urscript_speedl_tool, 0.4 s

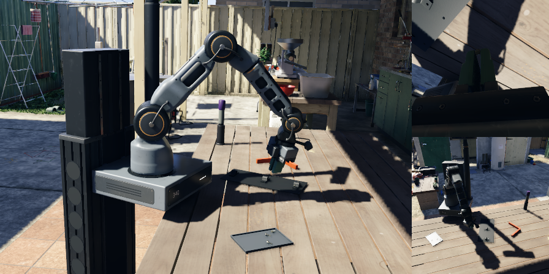R 257 461 1393, -19 96 21, 49 28 -82, 6. Base. Camera 571, 1 25 97, 100 -3 0

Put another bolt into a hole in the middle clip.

speedl(in_tool([0.085, -0.182, 0.092, -0.40, 0.39, -1.00]), a=5)
rq_move(255)
set_base([0.000, 0.000, 0.000])
